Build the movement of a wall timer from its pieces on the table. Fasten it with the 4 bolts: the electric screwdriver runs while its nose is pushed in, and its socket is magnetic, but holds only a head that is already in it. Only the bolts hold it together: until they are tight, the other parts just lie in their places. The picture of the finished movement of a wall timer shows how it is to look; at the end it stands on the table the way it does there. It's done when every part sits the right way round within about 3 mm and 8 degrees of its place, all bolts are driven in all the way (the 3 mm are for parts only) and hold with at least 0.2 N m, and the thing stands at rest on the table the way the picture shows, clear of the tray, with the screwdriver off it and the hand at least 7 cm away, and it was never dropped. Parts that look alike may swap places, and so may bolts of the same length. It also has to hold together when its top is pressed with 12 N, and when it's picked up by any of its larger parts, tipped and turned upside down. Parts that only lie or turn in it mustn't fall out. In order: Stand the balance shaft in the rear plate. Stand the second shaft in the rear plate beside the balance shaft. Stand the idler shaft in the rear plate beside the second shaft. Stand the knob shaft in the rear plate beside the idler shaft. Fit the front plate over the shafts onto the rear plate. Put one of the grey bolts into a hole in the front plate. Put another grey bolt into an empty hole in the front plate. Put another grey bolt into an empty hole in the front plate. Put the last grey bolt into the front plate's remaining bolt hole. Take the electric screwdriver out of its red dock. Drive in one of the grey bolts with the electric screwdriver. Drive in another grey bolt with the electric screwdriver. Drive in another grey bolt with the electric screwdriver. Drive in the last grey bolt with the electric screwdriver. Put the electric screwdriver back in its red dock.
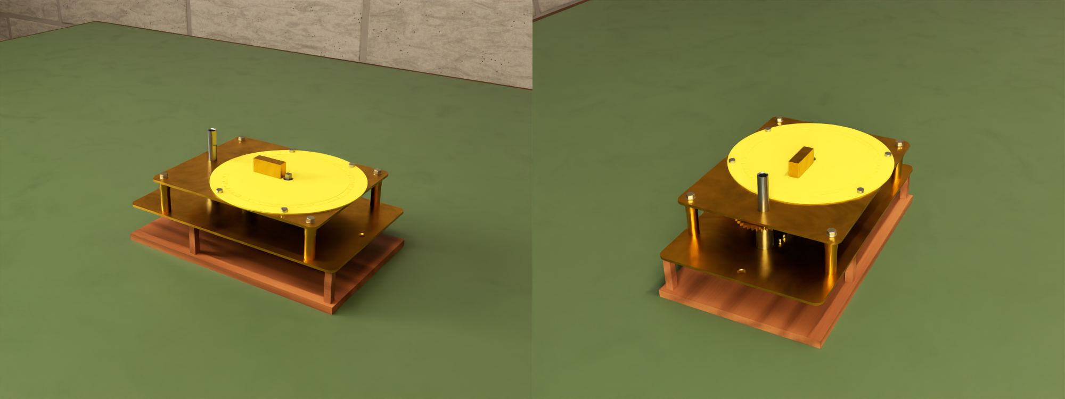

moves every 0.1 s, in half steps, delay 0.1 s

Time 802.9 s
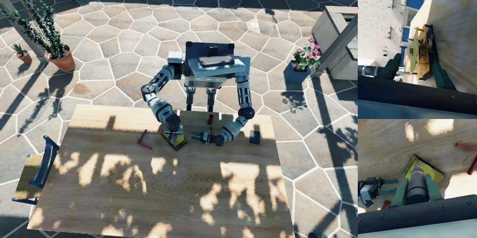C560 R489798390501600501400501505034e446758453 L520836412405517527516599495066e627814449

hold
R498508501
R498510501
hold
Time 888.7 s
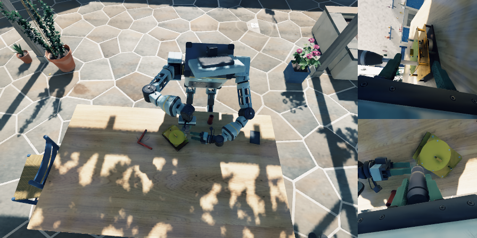C560 R511797407501600500400501506034e448756452 L520836412405517527516599495066e627815449

hold
R499496498
hold
hold
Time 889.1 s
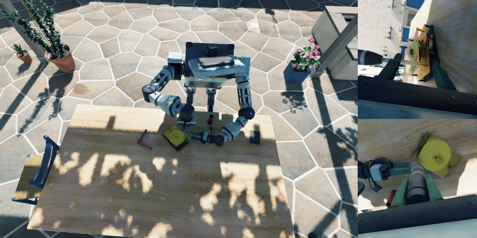C560 R510797407501600500400501506034e448756452 L520836412405517527516599495066e627815449

R499494503
hold
hold
hold
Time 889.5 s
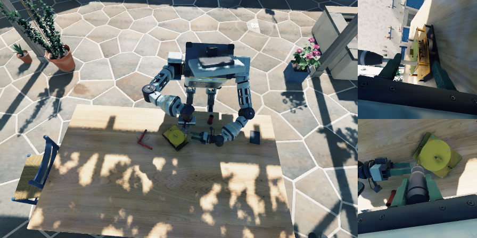C560 R510797407501600500400501506034e448756452 L520836412405517527516599495066e627815449

R500494500
hold
hold
hold
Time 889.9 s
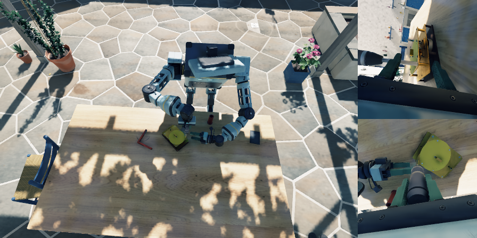C560 R510797407501600500400501506034e448756452 L520836412405517527516599495066e627815449

hold
hold
hold
hold
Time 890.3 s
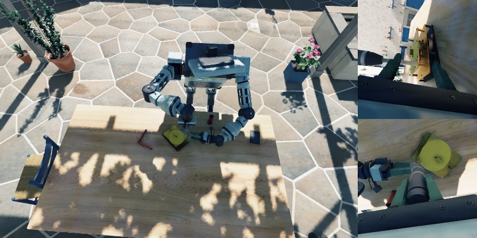C560 R510797407501600500400501506034e448756452 L520836412405517527516599495066e627815449

hold
hold
hold
hold
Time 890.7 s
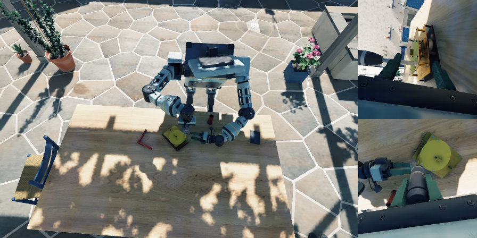C560 R510797407501600500400501506034e448756452 L520836412405517527516599495066e627815449

hold
hold
hold
hold
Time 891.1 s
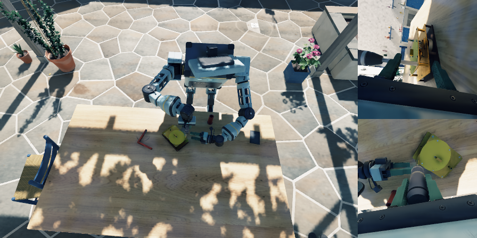C560 R510797407501600500400501506034e448756452 L520836412405517527516599495066e627815449

hold
hold
hold
hold
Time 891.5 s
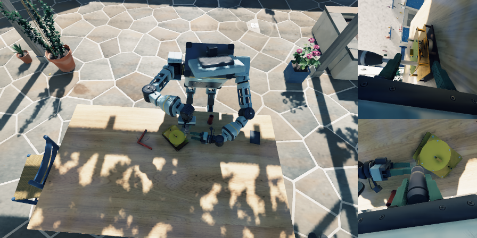C560 R510797407501600500400501506034e448756452 L520836412405517527516599495066e627815449

hold
hold
hold
hold
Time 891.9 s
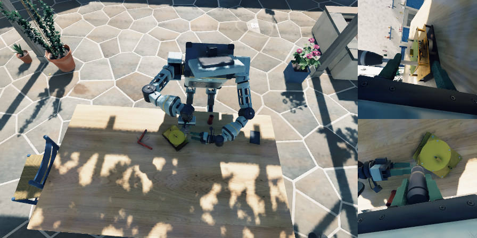C560 R510797407501600500400501506034e448756452 L520836412405517527516599495066e627815449

hold
hold
hold
hold
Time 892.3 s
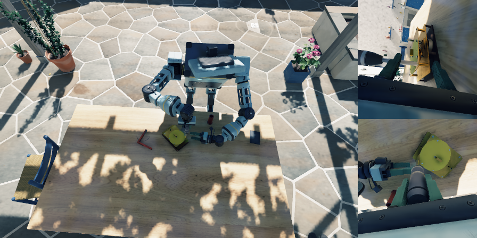C560 R510797407502600500400501506034e448756452 L520836412405517527516599495066e627815449

hold
hold
hold
hold
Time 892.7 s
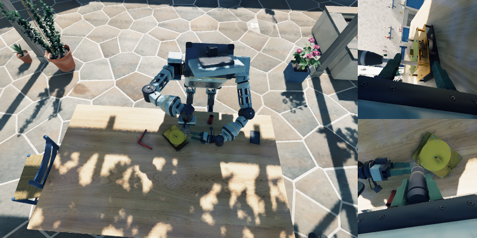C560 R510797407502600500400501506034e448756452 L520836412405517527516599495066e627815449

hold
hold
hold
hold
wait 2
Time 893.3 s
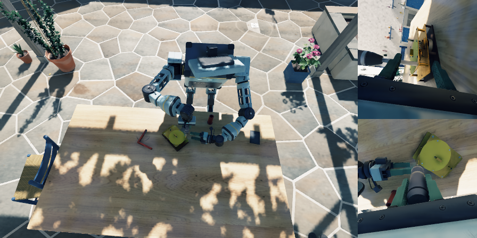C560 R510797407502600500400502506034e448756452 L520836412405517527516599495066e627815449

hold
hold
hold
hold
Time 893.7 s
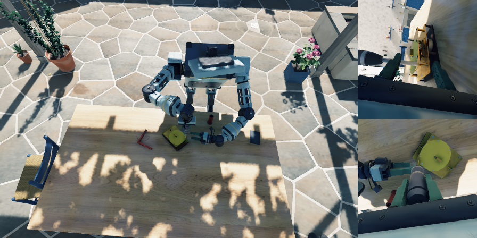C560 R510797407502600500400502506034e448756452 L520836412405517527516599495066e627815449

hold
hold
hold
hold
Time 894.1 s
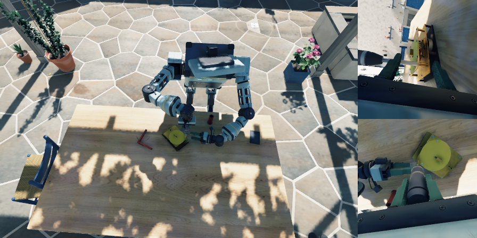C560 R510797407502600500400502506034e448756452 L520836412405517527516599495066e627815449

hold
hold
hold
R501494502500498500500
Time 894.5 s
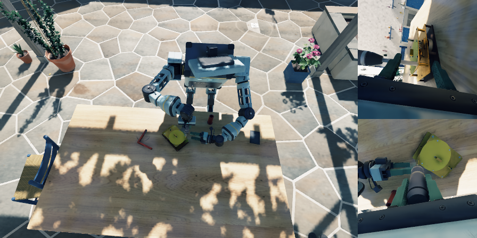C560 R510797407502600500400502506034e448756452 L520836412405517527516599495066e627815449

R501492502
hold
hold
R499492503500498500500
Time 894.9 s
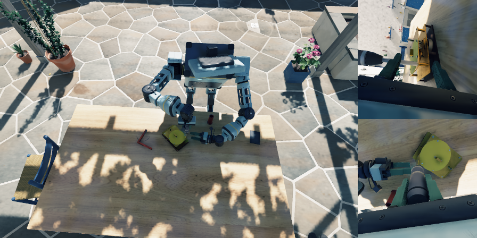C560 R510797407502600500400502505034e448756452 L520837412405517527516599495066e627815449

hold
R500494500
R500494500
R500494500500498500500
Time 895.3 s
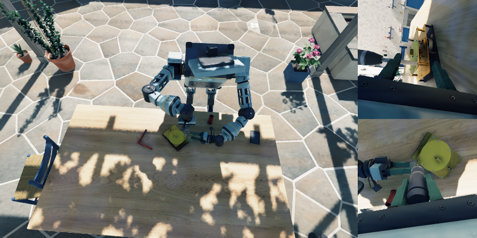C560 R510797407502600500400502504034e448756452 L520836412405517527516599495066e627815449

R501494502
hold
R501494502500498500500
hold
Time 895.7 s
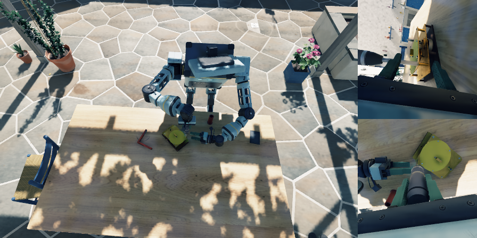C560 R511797407502600500400502503034e448756452 L520836412405517527516599495066e627815449

hold
hold
R501492502500498500500
hold
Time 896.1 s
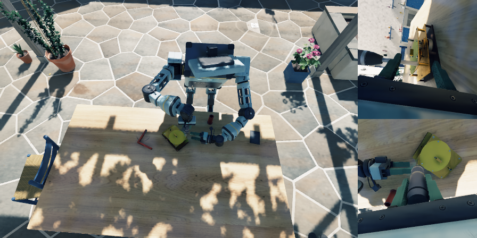C560 R511797407502600500400502502034e448757452 L520836412405517527516599495066e627815449

hold
hold
R500492500500498500500
hold
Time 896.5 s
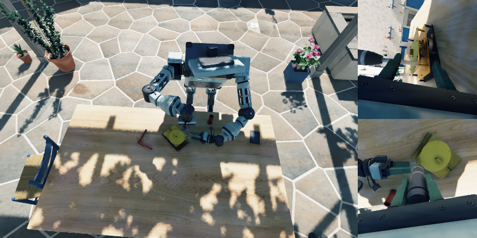C560 R511797407502600500400502501034e448757452 L520836412405517527516599495066e627815449

hold
R501494502
R501494502500498500500
hold
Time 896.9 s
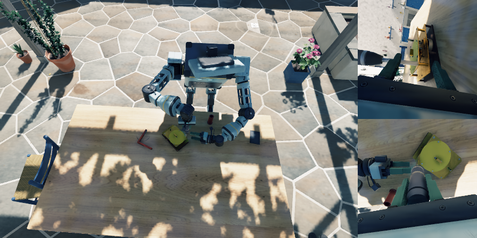C560 R511797407502600500400502501034e448757452 L520836412405517527516599495066e627815449

hold
hold
R500494500500498500500
hold
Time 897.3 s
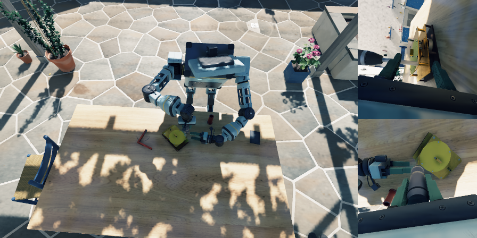C560 R511797407502600500400502500034e448757452 L520836412405517527516599495066e627815449

hold
R500492500500498500500
hold
hold
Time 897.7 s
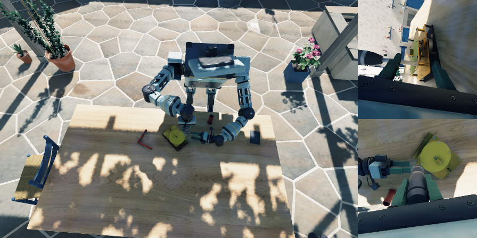C560 R510797407502600500400502498034e448757452 L520837412405517527516599495066e627815449

hold
hold
hold
hold
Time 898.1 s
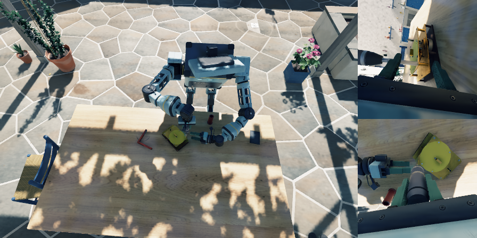C560 R510797407502600500400502498034e448757452 L520836412405517527516599495066e627815449

hold
hold
hold
hold
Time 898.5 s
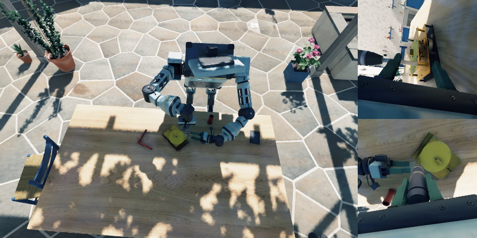C560 R510797407502600500400502498034e448757452 L520836412405517527516599495066e627815449

hold
hold
hold
hold
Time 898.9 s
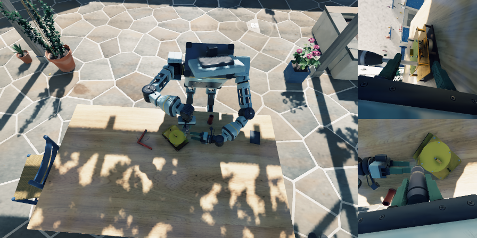C560 R510797407502600500400502498034e448757452 L520836412405517527516599495066e627815449

hold
hold
hold
hold
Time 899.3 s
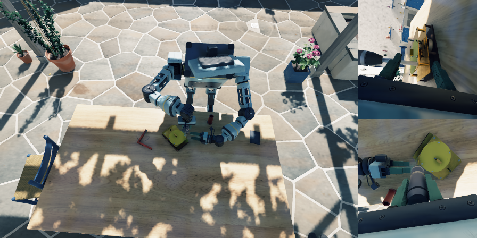C560 R510797407502600500400502498034e448757452 L520836412405517527516599495066e627815449

hold
hold
hold
hold
hold
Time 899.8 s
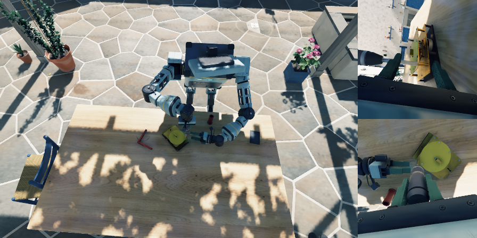C560 R510797407502600500400502498034e448757452 L520837412405517527516599495066e627815449

hold
hold
hold
hold
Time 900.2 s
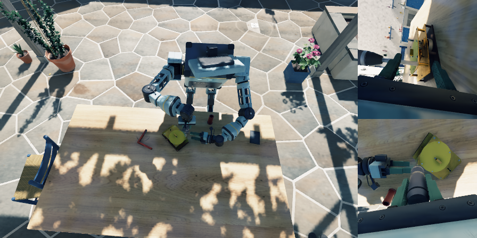C560 R510797407502600500400502498034e448757452 L520837412405517527516599495066e627815449

hold
hold
hold
hold
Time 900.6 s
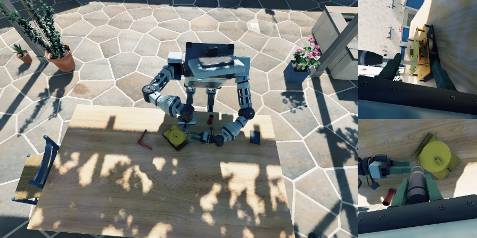C560 R510797407502600500400502498034e448757452 L520836412405517527516599495066e627815449

hold
hold
hold
hold
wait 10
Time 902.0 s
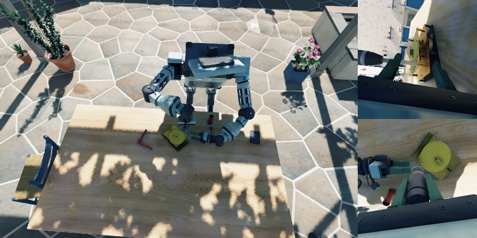C560 R511797407502600500400502498034e448757452 L520837412405517527516599495066e627815449

hold
R501496502
hold
R501498502
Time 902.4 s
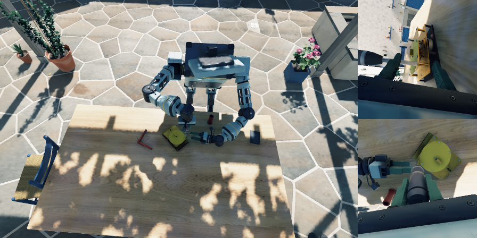C560 R511797407502600500400502498034e448757452 L520836412405517527516599495066e627815449

R500500500
R500502500
R500506500
hold
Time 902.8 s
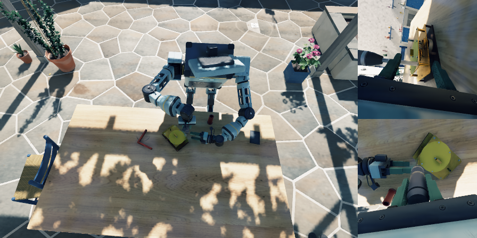C560 R511797407502600500400502498034e448757452 L520836412405517527516599495066e627815449

R500508500
R498510501
R498510501
R498510501
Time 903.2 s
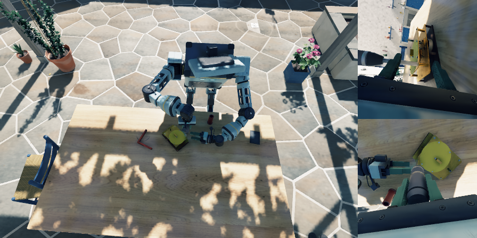C560 R511798407502600500400502498034e448757452 L520836412405517527516599495066e627815449

R498512501
R498514501
hold
R500512500
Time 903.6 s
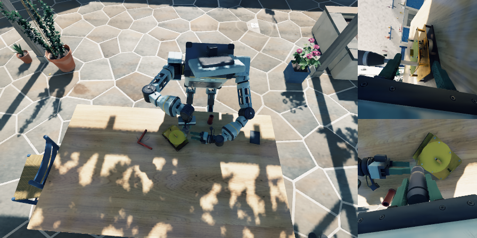C560 R511798407502600500400502498034e448757452 L520836412405517527516599495066e627815449

hold
hold
hold
hold
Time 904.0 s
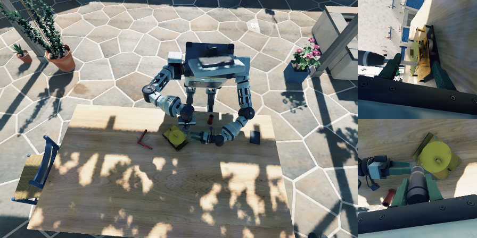C560 R511798407502600500400502498034e448757452 L520836412405517527516599495066e627815449

hold
hold
hold
hold
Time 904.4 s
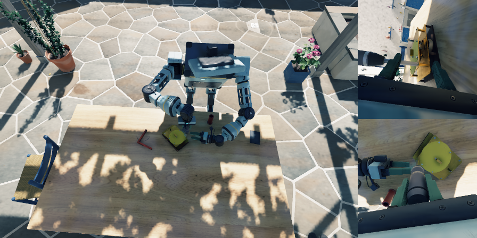C560 R511798407502600500400502498034e448757452 L520836412405517527516599495066e627815449

hold
hold
hold
hold
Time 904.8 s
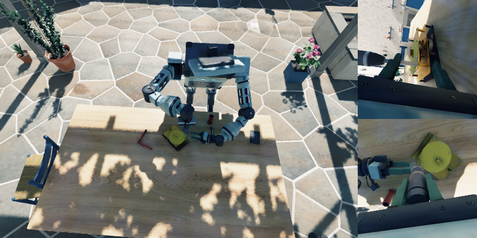C560 R511798407502600500400502498034e448757452 L520836412405517527516599495066e627815449

hold
hold
hold
hold
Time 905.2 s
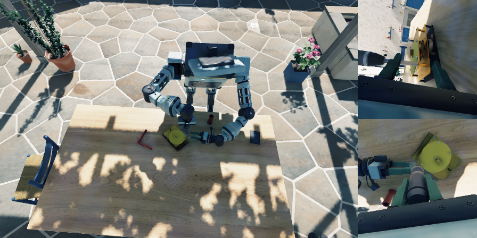C560 R511798407502600500400502498034e448757452 L520836412405517527516599495066e627815449

hold
hold
hold
hold
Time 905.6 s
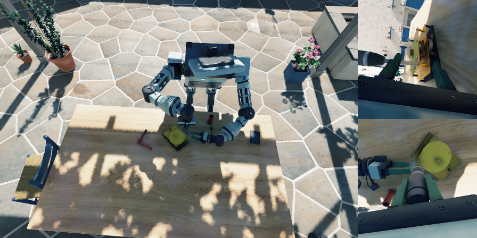C560 R511798407502600500400502498034e448757452 L520836412405517527516599495066e627815449

hold
hold
hold
hold
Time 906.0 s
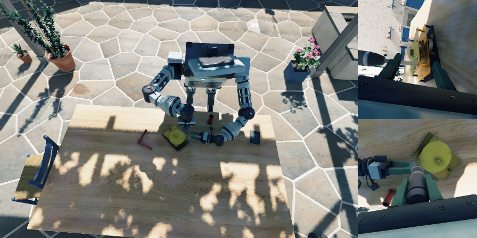C560 R511798407502600500400502498034e448757452 L520836412405517527516599495066e627815449

hold
hold
hold
hold
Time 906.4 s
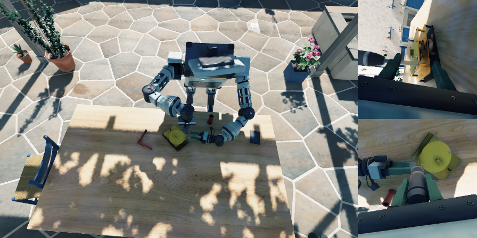C560 R511798407502600500400502498034e448757452 L520836412405517527516599495066e627815449

hold
hold
hold
hold
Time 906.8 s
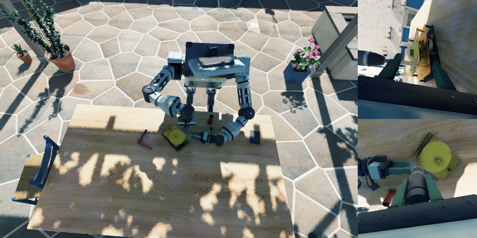C560 R511798407502600500400502498034e448757452 L520836412405517527516599495066e627815449

hold
hold
hold
hold
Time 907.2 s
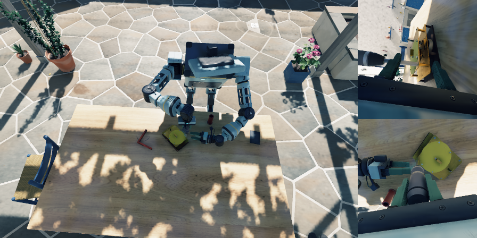C560 R511798407502600500400502498034e448757452 L520836412405517527516599495066e627815449

hold
hold
hold
hold
